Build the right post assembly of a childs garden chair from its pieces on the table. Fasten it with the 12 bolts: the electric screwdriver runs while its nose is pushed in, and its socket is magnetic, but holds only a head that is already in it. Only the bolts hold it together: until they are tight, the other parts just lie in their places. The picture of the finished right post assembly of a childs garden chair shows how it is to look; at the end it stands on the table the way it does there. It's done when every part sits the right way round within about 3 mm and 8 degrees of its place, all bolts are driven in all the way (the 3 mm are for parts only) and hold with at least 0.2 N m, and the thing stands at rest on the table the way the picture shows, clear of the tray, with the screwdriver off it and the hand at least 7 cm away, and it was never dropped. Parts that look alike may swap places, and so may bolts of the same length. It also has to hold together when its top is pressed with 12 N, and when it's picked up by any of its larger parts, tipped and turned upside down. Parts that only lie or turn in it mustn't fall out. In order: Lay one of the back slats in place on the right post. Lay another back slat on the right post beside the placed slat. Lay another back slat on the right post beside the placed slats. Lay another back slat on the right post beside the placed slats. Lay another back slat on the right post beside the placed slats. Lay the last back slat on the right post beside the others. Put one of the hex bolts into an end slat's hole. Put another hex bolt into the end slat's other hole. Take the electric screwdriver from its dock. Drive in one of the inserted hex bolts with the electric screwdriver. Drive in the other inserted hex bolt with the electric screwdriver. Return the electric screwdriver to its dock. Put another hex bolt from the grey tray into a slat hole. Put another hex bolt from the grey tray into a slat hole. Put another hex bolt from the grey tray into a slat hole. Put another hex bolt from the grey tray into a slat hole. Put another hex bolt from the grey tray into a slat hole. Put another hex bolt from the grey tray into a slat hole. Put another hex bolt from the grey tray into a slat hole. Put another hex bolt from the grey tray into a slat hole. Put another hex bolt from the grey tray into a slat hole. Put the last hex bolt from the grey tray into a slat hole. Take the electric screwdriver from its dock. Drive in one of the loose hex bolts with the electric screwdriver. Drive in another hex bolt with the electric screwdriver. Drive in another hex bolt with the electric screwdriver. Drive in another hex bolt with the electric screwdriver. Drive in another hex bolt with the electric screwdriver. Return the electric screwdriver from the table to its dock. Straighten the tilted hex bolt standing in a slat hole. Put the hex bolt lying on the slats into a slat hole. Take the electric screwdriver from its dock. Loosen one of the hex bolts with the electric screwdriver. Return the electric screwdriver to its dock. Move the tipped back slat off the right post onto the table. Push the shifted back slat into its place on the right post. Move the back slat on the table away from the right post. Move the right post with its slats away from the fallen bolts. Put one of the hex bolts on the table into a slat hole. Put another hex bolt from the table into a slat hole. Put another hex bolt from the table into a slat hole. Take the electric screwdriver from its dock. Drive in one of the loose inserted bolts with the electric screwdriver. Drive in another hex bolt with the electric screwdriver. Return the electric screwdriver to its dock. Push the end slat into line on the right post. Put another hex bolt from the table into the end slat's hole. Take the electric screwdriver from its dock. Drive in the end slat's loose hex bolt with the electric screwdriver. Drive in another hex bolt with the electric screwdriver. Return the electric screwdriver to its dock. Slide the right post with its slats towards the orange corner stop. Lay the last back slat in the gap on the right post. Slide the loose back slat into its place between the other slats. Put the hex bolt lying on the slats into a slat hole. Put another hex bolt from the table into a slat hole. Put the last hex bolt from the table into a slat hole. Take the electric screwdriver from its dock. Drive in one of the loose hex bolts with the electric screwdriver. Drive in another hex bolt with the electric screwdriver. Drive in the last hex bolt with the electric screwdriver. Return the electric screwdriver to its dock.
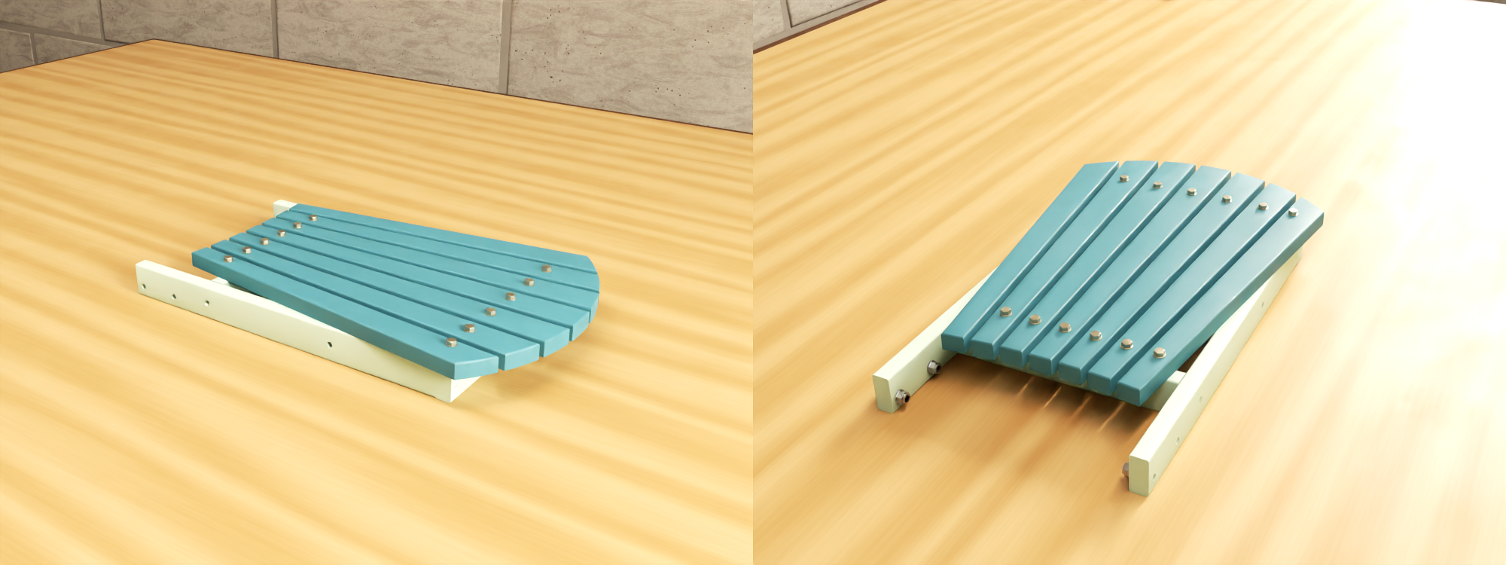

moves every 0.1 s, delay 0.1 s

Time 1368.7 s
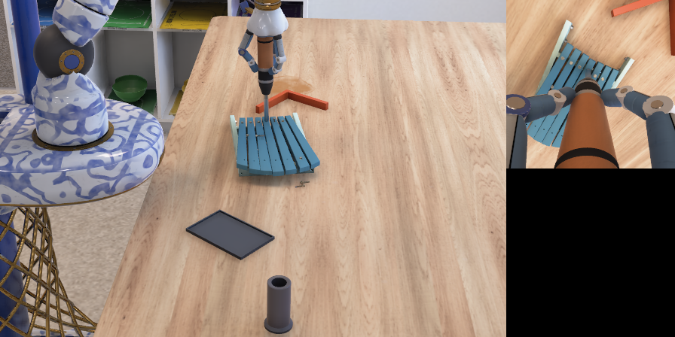C529 R509683702500600508600499508029t500474644i518510643m482509642e457578649

hold
hold
hold
hold
Rm519490489
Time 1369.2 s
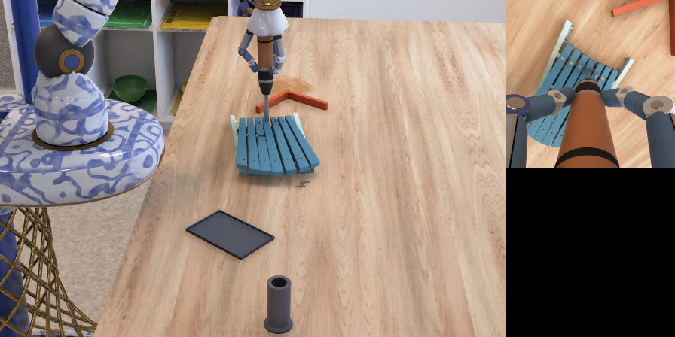C529 R509683701500600508600499508029t500474644i518510643m482510642e457578649

hold
hold
hold
hold
hold
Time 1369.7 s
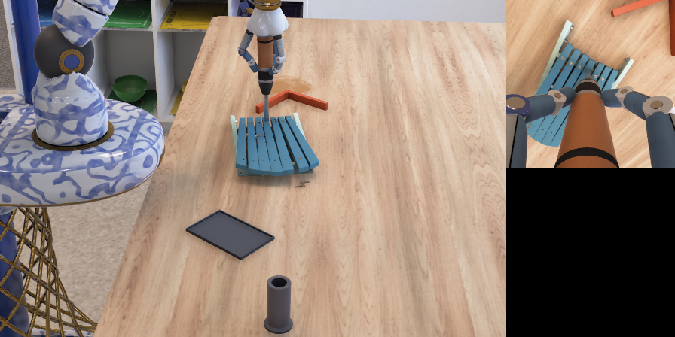C529 R509683702500600508600499508029t500474644i518510643m482510642e457578649

hold
hold
hold
Rm519489489
hold
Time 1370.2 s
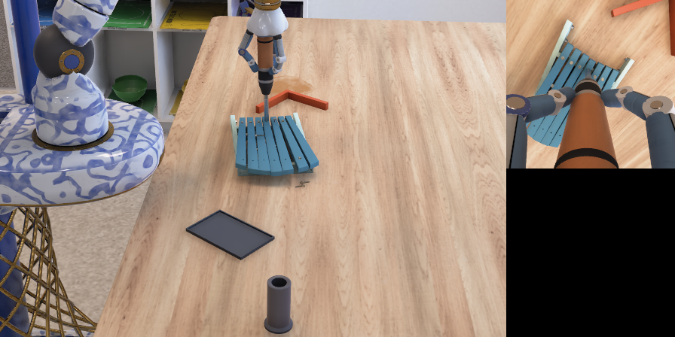C529 R509683702500600508600499508029t500474644i518510643m482510642e457578649

hold
hold
hold
hold
hold
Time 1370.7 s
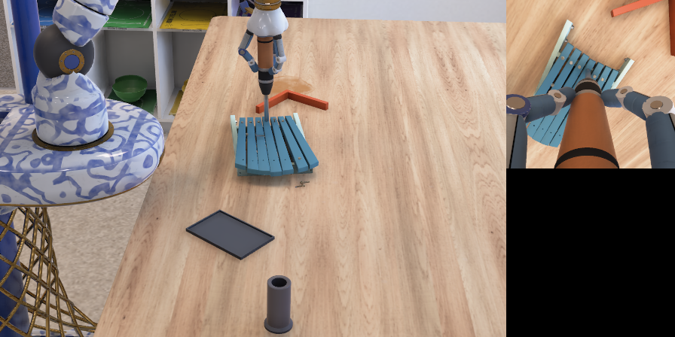C529 R509683702500600508600499508029t500474644i518510643m482509642e457578649

hold
hold
Rm519489488
Ri485488491
hold
